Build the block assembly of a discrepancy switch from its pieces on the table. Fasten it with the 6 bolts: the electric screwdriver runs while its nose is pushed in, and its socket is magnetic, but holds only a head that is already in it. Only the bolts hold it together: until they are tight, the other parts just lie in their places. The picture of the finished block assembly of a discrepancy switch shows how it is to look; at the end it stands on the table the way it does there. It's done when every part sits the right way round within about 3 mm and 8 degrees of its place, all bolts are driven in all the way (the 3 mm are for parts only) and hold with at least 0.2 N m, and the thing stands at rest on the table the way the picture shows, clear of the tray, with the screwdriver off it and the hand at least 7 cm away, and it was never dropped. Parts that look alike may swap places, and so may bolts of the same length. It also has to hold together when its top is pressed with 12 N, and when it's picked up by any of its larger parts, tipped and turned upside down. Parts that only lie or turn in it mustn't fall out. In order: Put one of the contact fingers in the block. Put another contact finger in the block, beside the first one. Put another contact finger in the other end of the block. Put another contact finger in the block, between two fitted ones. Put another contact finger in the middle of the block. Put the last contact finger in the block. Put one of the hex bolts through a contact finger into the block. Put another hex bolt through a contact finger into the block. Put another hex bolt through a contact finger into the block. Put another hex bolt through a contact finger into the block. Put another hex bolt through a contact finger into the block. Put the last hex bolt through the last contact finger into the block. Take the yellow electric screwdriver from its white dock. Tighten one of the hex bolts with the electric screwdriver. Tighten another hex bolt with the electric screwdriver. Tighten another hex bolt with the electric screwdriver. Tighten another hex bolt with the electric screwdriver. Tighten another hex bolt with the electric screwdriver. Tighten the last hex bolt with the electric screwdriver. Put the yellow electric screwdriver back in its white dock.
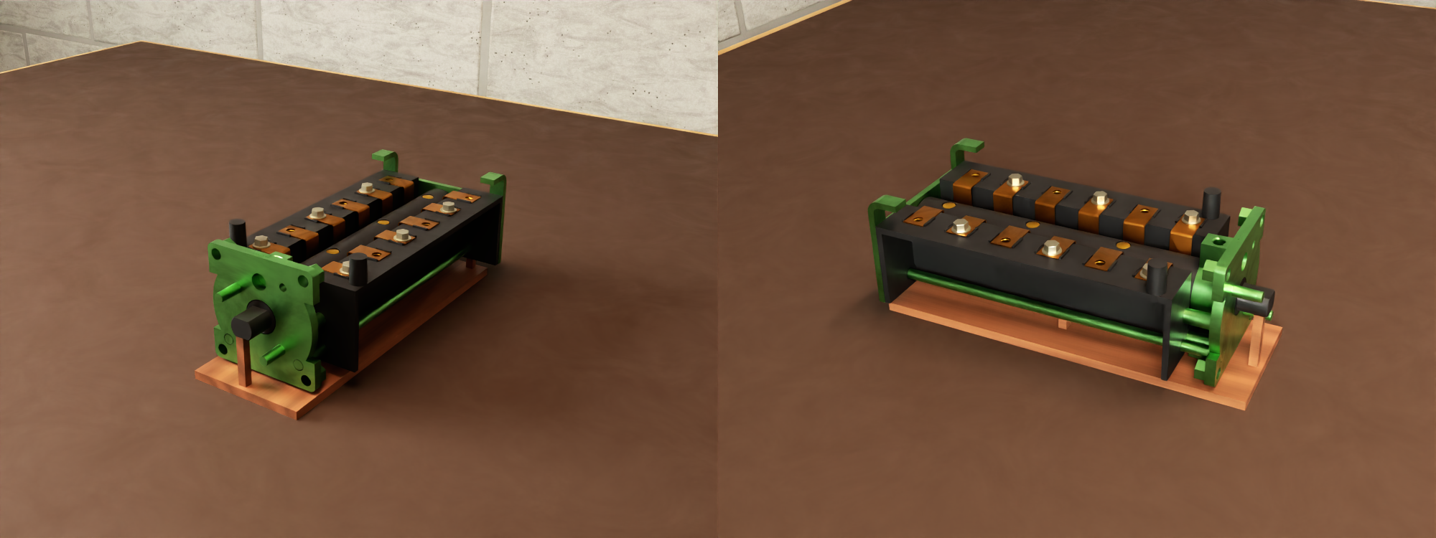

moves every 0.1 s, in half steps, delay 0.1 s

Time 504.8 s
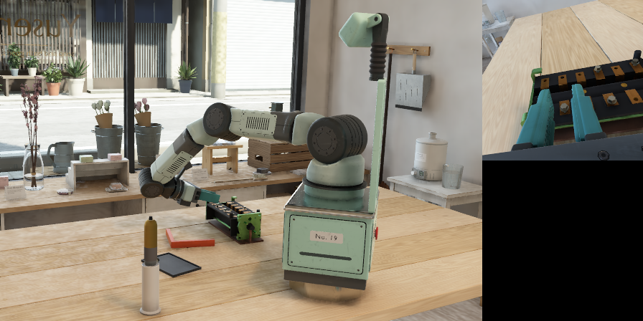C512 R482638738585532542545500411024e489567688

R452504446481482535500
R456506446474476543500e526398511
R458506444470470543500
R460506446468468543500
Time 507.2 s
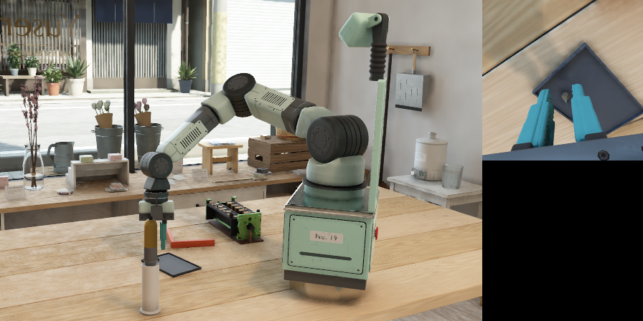C512 R445656660502599488599499515024e502550698

hold
R500502500
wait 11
R500500500500500500491
R500506502512500502500
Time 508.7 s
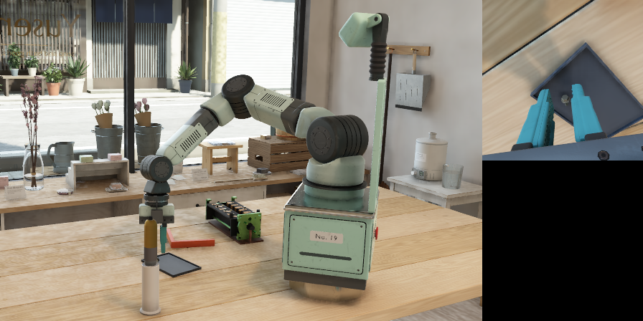C512 R445658660502599488599499514024e502551698

R502514502524500503500
R500516498520500503500
R500512500e492504492
R500510498
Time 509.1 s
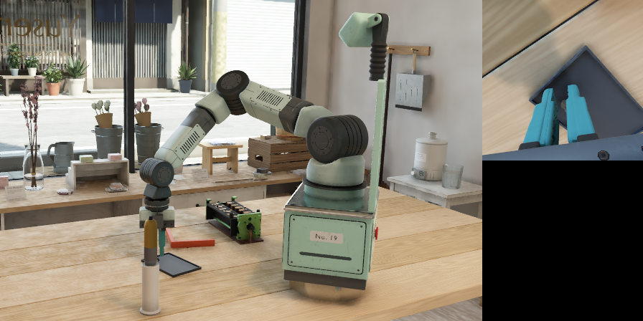C512 R445660660501600500599499514015e497548693

R502508500
R500506500
hold
R500502500
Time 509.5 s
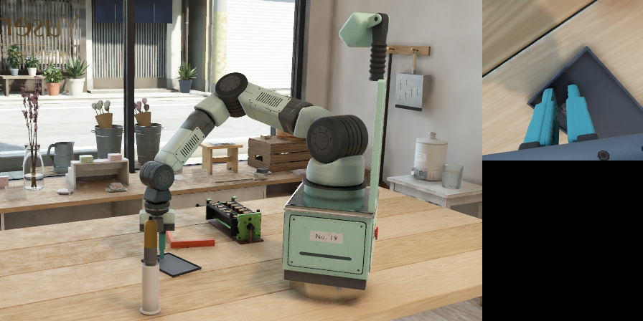C512 R445662660501600500599499514015e497550693

hold
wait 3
R500500500500500500497
hold
R500500500500500500497
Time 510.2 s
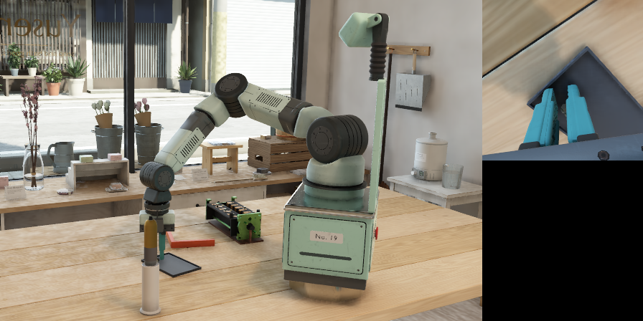C512 R445662660501600500599499514012e497550693

hold
R500500500500500500497
hold
hold
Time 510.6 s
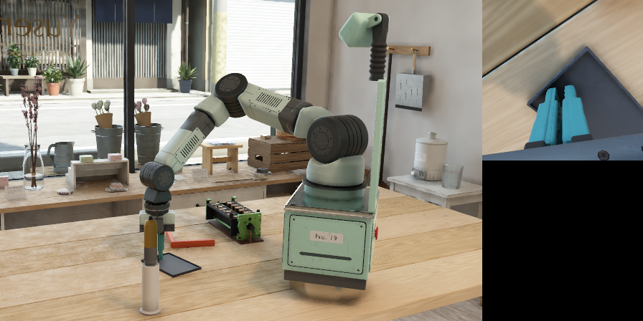C512 R445662660501600500599499514008e497550693

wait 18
R500498500
R500488502
R500474504
R503462520
R506454538500504500500
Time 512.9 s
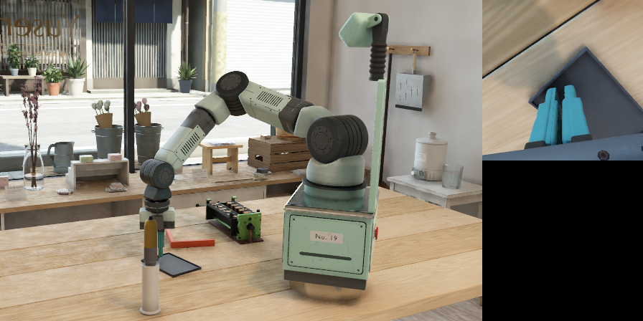C512 R445658661500600500599500514008e499546694

R508448560500512500500
R513446572500518500500e553466530
R519450583500526500500
R528456591500536500500
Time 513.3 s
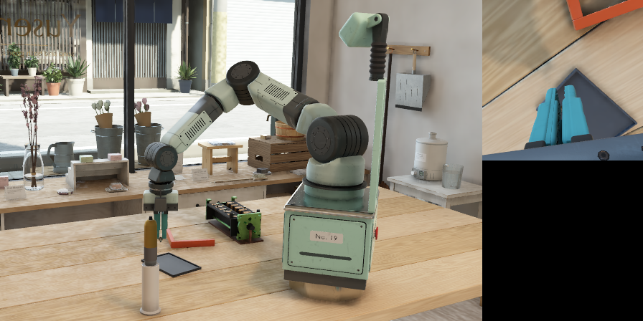C512 R448647674500600500600500504008e510538700

R534468595502540500500e557474528
R536480595506540498500
R540486594518540495500
R546488590532540491500
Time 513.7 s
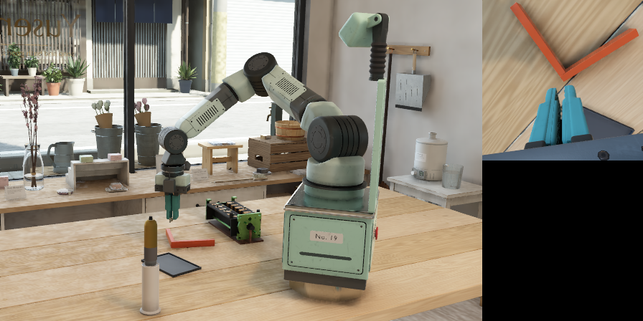C512 R455641695501600504597500474008e519532703

R549488584539538482500e481470473
R549486582543536478500
R551486580547536474500
R553486574545536470500
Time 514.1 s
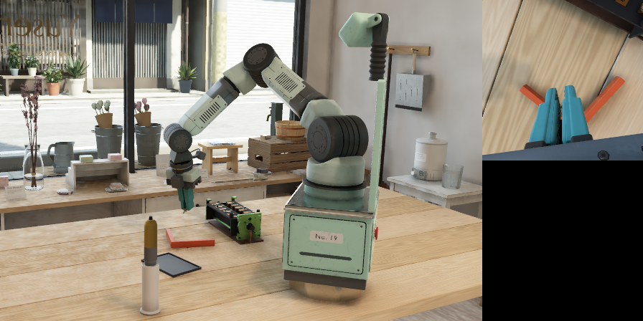C512 R466638713518594529586500448008e514527697

R555488572543538466500e453530482
R557492570539536464500
R559492566537534463500
R563490566536536459500
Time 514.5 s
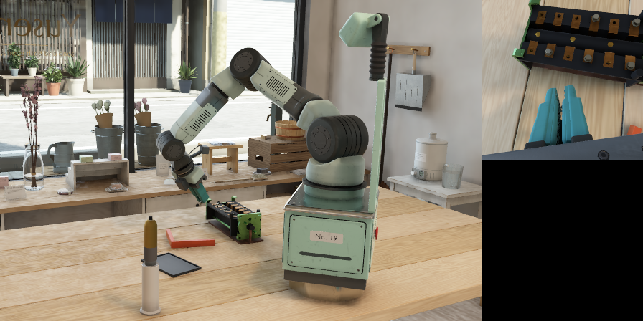C512 R478636729550574546568499427008e504535694

R564490561532534459500
R566492559528530457500
R564496553521522463500e486572513
R558498546515514473500
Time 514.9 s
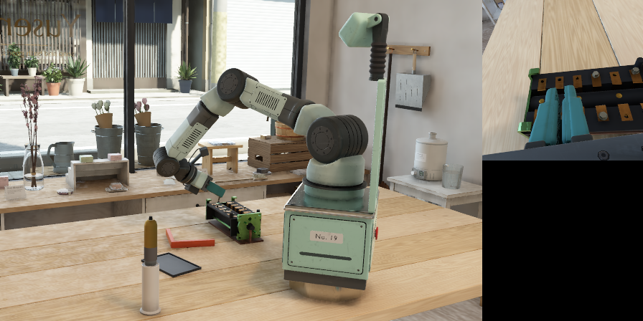C512 R492634742578544544548500413008e498551695

R552504540509508484500
R537510529504504492500
R523518515
R508520506
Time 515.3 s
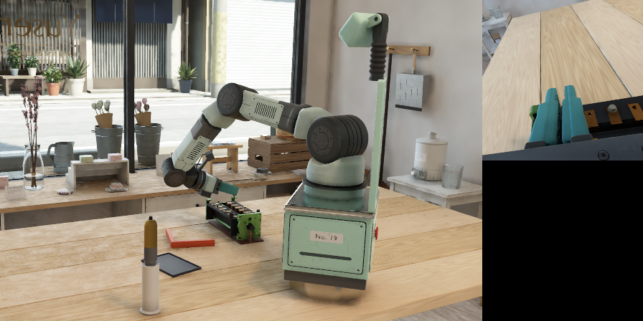C512 R502635750585533541543500410008e500556698

R502516502
hold
hold
hold
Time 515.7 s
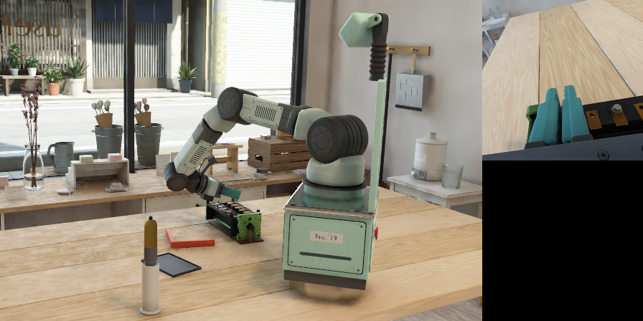C512 R502637750585533541543500410008e500558698

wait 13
R500502500
R500506500
R502508500
R502506498
R500506498
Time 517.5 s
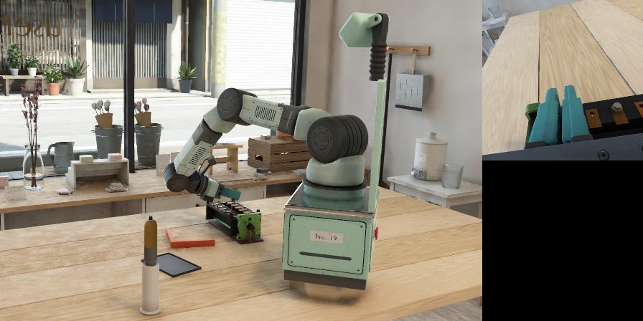C512 R502639750585533541543500410008e500559698

R500508500
R500508500
R500506500
R500506500
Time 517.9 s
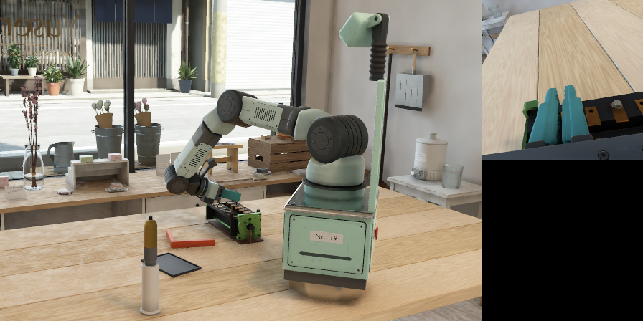C512 R502640750585533541543500410008e499560698

R500506500
R498506500
R498504500
hold
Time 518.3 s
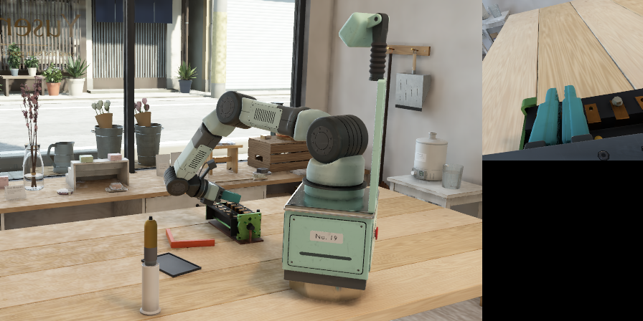C512 R502641750585533541543500410008e499561698

R500500500
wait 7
R498502502
R498502500
R498502498
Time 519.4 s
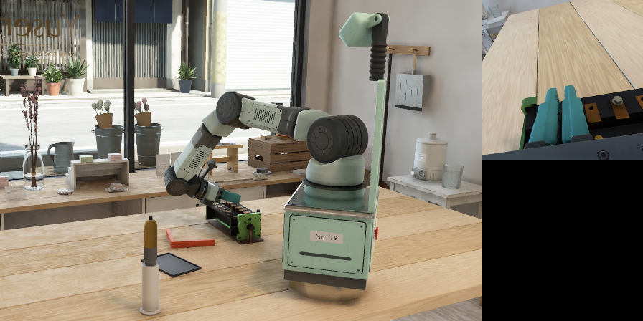C512 R502641750585533541543500410008e499561698

R500502498
R502502500
R502502502
R502502504
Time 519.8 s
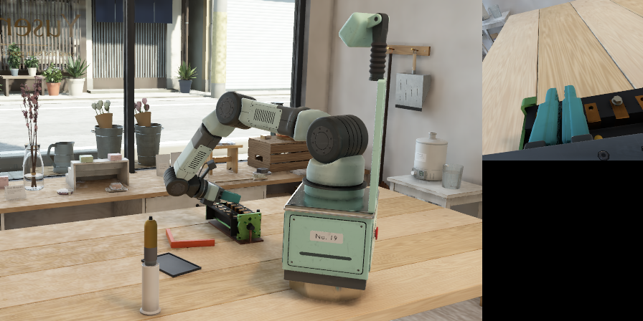C512 R502641750585533541543500410008e499561698

hold
R500502502
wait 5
R500502500500500500505
hold
hold
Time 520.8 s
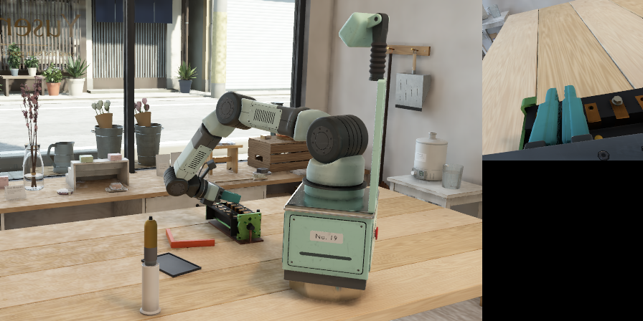C512 R502641750585533540543500410010e499561698

hold
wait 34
R500500500500500500537
R496490498
R490478494
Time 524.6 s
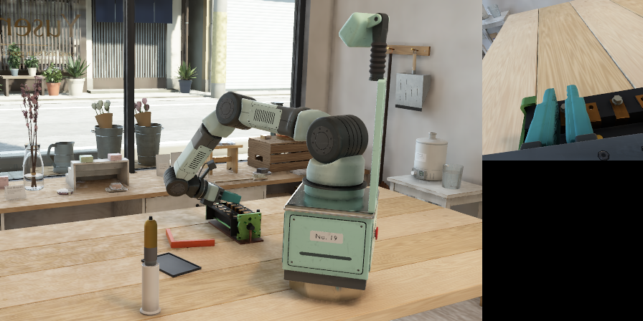C512 R502641750585533541543500410018e499561698

R477466487500498502500
R463460479
R449452470498496506500
R438444462494494510500
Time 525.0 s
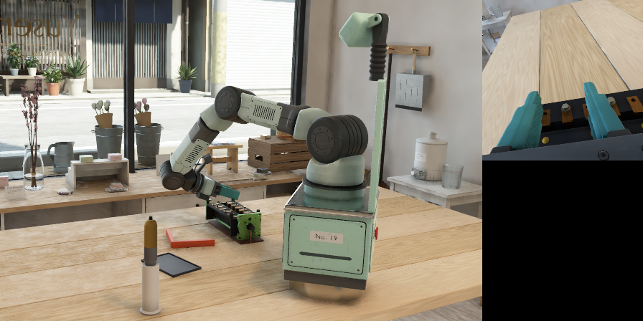C512 R496634746584534542544500410050e497554694

R434440455491490516500
R434440449489486520500e505422478
R436444443485482525500
R438448440483478527500
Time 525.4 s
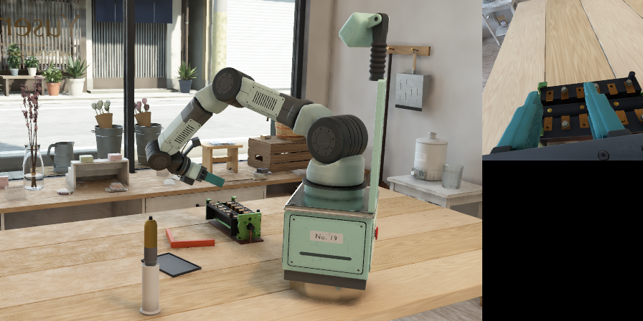C512 R482621736575548546552500415050e497537689

R435454435481476527500
R435462429479474525500
R433468423477472525500e523442479
R435476421475472525500
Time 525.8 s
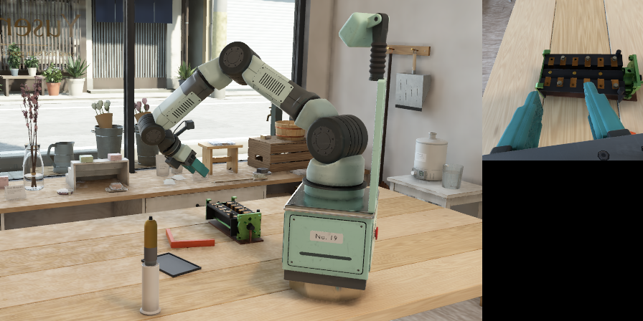C512 R468612721554568550568500426050e502522683

R437482414473472523500
R440488412473472521500
R444492408473472519500e516476493
R446494406471472519500
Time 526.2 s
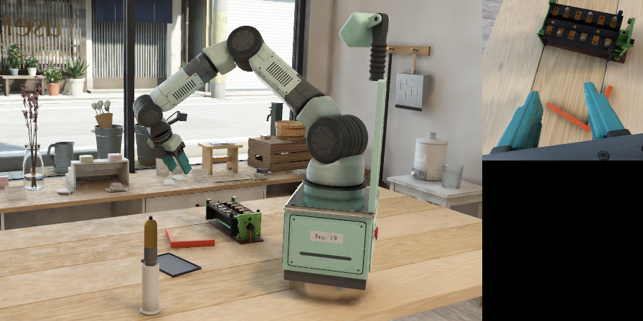C512 R454608702531584544582500443050e506514679

R450498404469472517500
R454498402469472517500
R458498396467470515500e508500508
R464498393466470511500
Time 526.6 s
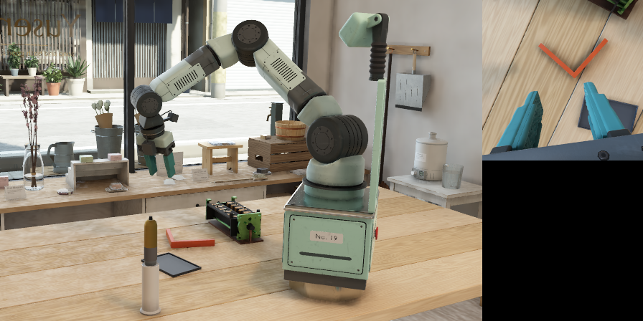C512 R444607681511595528592500462050e508512679

R470498393468472509500
R474496391470472507500
R480494391476472505500e484514499
R486494388482472503500
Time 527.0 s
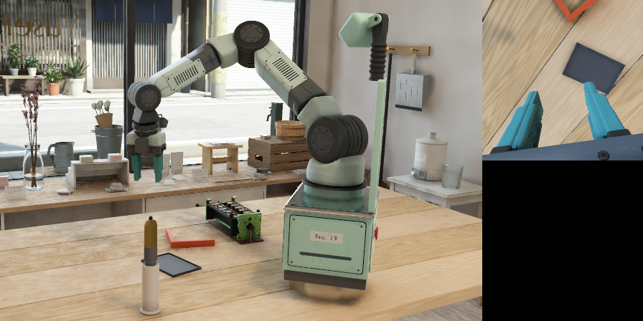C512 R437606657502600507599500483050e505515679

R492496392488472500500
R496498394494472500500
R500496398498474500500e469504463
R504494400500474500500
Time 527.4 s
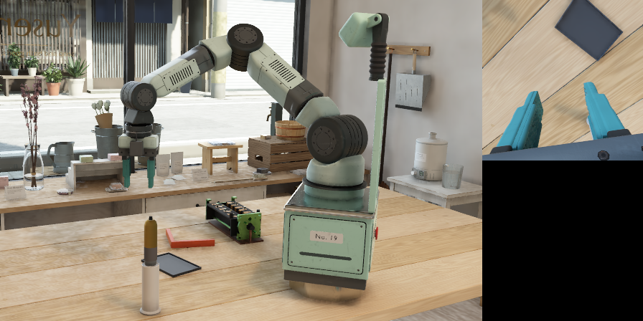C512 R436605634500600500600500504050e499516672

R510496400500474500500
R516494395500474500500
R522494399498478500500e476500457
R528494397498480500500
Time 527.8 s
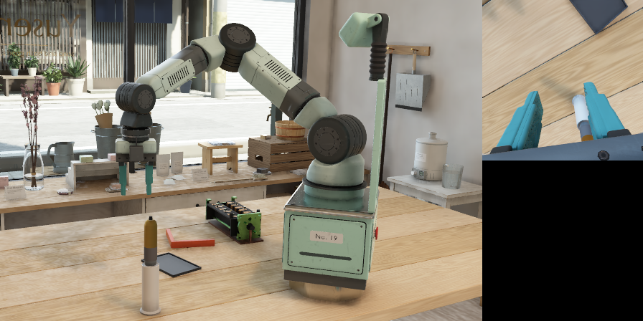C512 R438604611500600501597500523050e493516662

R530496403500484500500
R530492407500486500500
R533494415500490500500e484500455
R531498427
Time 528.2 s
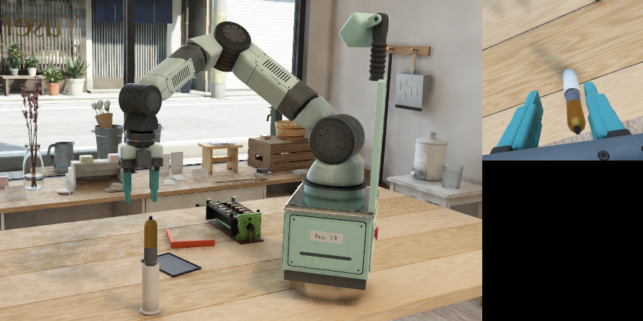C512 R445603591500600500594500534050e490515651

R528508441500498500500
R520516459
R515522477
R508522494
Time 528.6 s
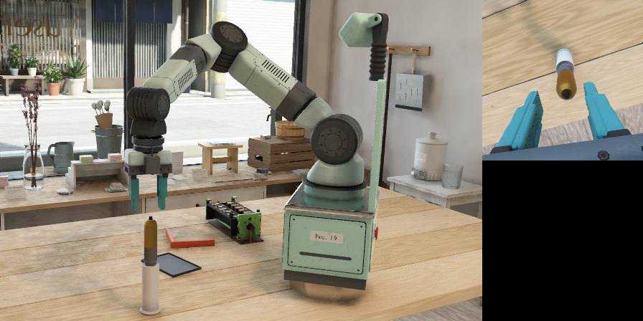C512 R450605579500600501593500536050e487516645

R502514500
R500506500
hold
hold
